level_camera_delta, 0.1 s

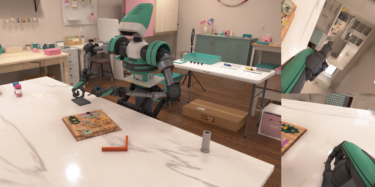R -437 659 1707, 24 88 -41, -86 0 -51, 0, tips 18 39 106, 19 52 108, 7 45 65, -10 42 58, -21 41 53. L -275 441 1412, -65 -75 -14, 46 -54 71, 0, tips 65 -96 80, 22 -43 78, 5 -42 78, -11 -35 72, -28 -44 74. Base. Camera 713, 1 34 94, 100 -2 0

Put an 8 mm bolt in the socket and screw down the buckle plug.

R521490456488492495500t501503499i501498498m500500500r500499500l500499500 L500499500500500500500t500500500i500499497m501499498r500499498l500500499 B500500500
